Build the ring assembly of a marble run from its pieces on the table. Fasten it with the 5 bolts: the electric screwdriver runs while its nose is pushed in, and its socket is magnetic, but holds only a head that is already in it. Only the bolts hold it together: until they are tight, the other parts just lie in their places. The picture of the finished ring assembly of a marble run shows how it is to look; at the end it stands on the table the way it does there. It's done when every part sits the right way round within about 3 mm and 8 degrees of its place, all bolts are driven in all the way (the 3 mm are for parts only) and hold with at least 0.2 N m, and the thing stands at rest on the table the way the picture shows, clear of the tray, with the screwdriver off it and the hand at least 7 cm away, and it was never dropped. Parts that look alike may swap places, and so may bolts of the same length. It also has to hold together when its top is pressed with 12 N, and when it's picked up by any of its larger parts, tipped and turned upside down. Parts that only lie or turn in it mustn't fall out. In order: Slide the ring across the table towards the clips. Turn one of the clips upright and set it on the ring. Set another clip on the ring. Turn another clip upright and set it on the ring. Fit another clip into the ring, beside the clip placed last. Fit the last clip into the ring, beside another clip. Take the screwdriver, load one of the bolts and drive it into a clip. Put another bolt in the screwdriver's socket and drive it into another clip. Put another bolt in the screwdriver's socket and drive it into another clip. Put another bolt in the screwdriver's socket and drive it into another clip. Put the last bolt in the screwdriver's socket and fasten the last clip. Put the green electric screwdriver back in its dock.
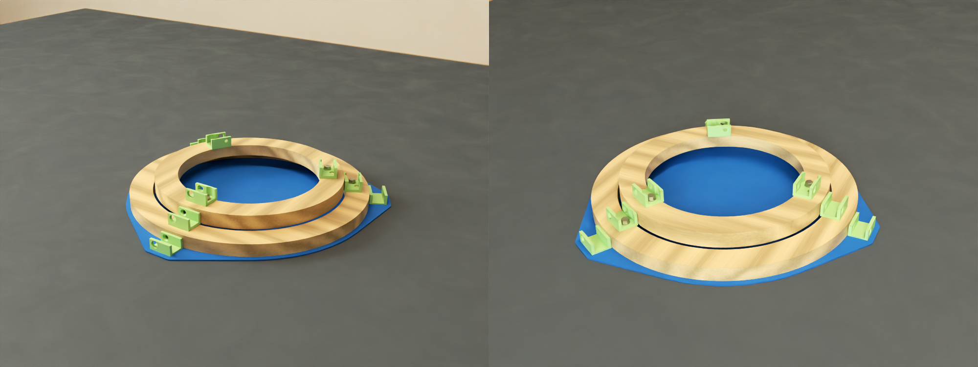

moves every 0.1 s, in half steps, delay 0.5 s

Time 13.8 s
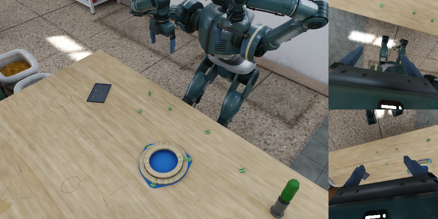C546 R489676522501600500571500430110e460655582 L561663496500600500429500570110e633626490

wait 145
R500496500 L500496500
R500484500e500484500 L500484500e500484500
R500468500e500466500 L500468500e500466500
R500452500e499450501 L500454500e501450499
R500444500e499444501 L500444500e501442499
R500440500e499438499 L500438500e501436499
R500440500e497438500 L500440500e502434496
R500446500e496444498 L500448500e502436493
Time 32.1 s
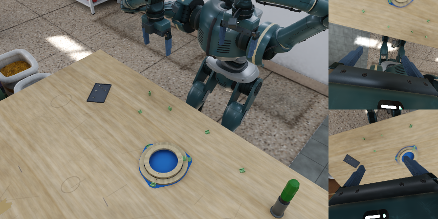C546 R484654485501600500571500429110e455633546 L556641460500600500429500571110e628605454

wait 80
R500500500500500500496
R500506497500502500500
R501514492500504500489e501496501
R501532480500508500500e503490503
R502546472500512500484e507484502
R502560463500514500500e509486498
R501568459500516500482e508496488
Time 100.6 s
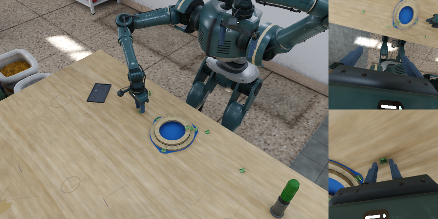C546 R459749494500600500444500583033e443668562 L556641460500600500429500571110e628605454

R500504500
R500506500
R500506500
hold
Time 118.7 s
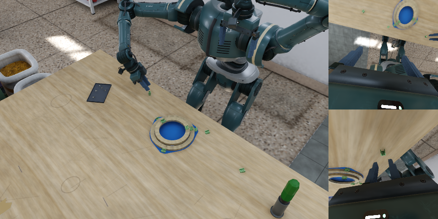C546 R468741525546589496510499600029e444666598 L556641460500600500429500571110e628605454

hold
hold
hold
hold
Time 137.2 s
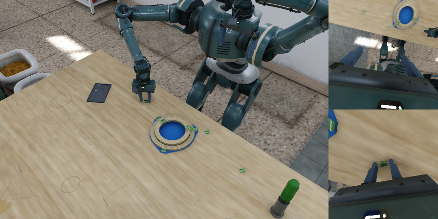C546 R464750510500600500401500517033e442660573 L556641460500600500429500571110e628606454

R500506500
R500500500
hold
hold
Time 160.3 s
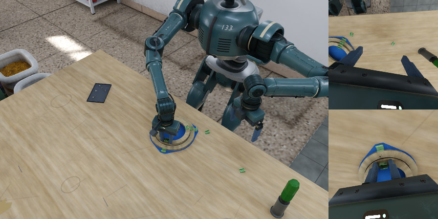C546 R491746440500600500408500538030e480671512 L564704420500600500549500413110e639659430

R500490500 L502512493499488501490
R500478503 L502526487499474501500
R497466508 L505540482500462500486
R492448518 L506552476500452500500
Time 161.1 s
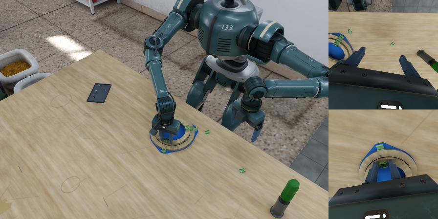C546 R491743441500600499408500538030e478668513 L564708418499600500560500420093e639660430

R471464587 L506560473500442500482
R466484594 L506562473499442499500
R466496600 L507562472497444500488
R464502604 L507556475499452501500
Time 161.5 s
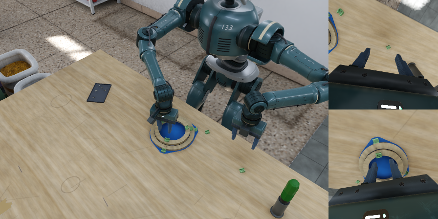C546 R488729448499600499408500538034e467657521 L566721412500600500586500449067e640662430

R464502607 L507552481500460500497
R463502605 L504544489500472500500
R464502604503500500504e468490600 L500532494500486500500
R464502604 L500522497500494500500
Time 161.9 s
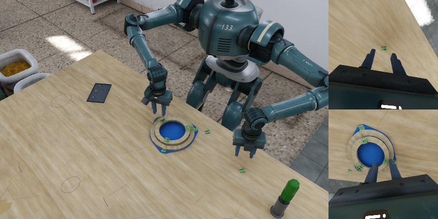C546 R482722467500600499408500538031e453652538 L568734406501600500599499490040e638665429

R464502604 L499512499
R463502605 L500506500
R465500603500500500500
R466504603
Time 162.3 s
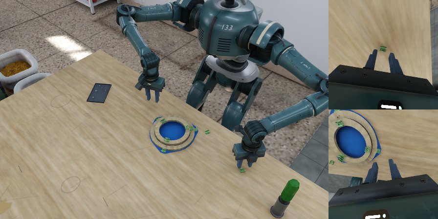C546 R474722488500600499408500538031e445650559 L569744403500600500599500515034e636667428

R467510601
R468516593501500499503
R473520581
R481518560503500500497
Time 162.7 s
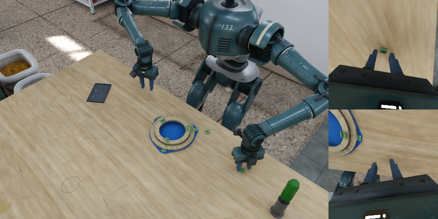C546 R467722510500600499408500538035e442651582 L569746402500600500599500517034e635668428

R486512539501500501500
R493506517
hold
R500500500500500500505
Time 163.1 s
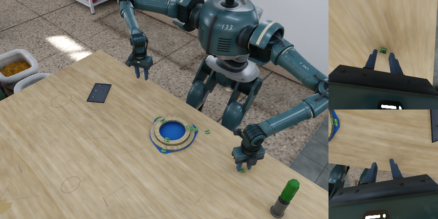C546 R460725530500600499408500538038e447655605 L569746402500600500599500517034e635668428

hold
hold
hold
hold
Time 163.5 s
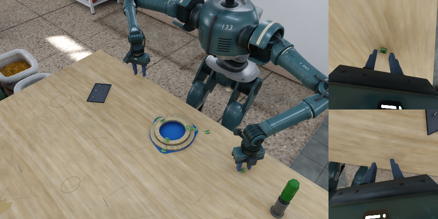C546 R458727537500600499408500538038e449657610 L569746402500600500599500517034e635668428

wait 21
L500502500
L500506500500502500500
L500510500
L501512499499502501500
L501512499499502501500
L500510500500502500500
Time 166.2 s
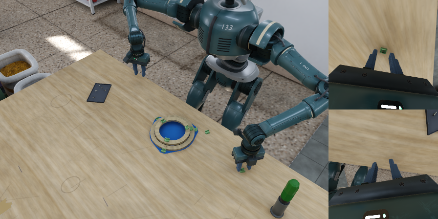C546 R458727537500600499408500538033e449657610 L569746402500600500599500517034e635668428

L499510499
L499510499500502500500
L500510500e496496498
L500508500
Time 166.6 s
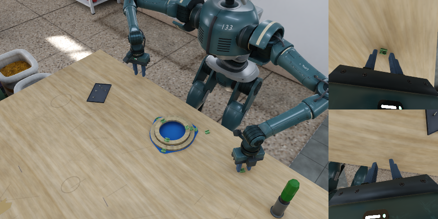C546 R458727537500600499408500538033e449657610 L569748402500600500599500515034e635668428

L500506500
L500506500
R500500500 L500504500
L500504500
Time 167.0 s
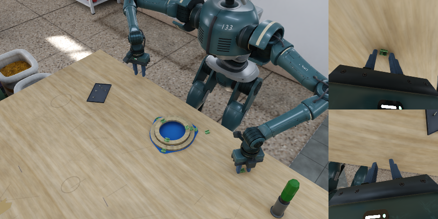C546 R458727537500600499408500538033e449657610 L569751402500600500599500514034e634668428

L500506500
L500508500
L500500500
hold
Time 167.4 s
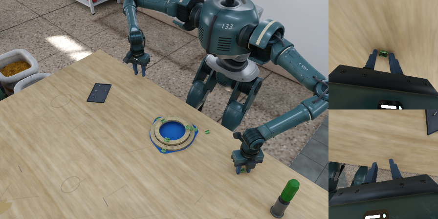C546 R458727537500600499408500538033e449656610 L569752402500600500599500514034e634668427

hold
hold
hold
hold
hold
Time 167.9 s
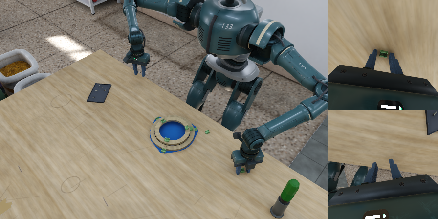C546 R458727537500600499408500538033e449656610 L569752402500600500599500514034e634668427

hold
L500498500500500500466
hold
hold
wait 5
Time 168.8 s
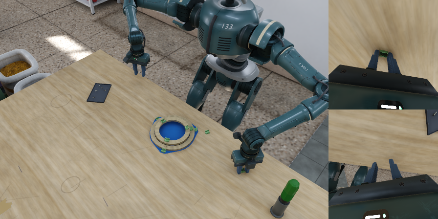C546 R458727537500600499408500538033e449656610 L569752402500600500599500514020e634668428

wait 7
L500498500
L500492500
L497482500
L491472502500502500500
L474462510500504500500
L456456517500508500500
L433456527500512500500
L417462533500516500500
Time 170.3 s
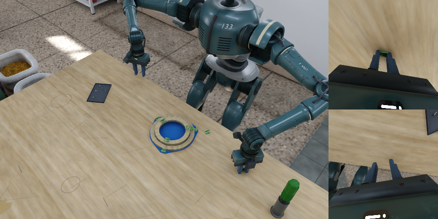C546 R458727537500600499408500538033e449656610 L569751402500600500599500514019e634668428

L406472538500518500500
L400484541500518500500
L397494541501520501500e408504480
L398498539500520500500
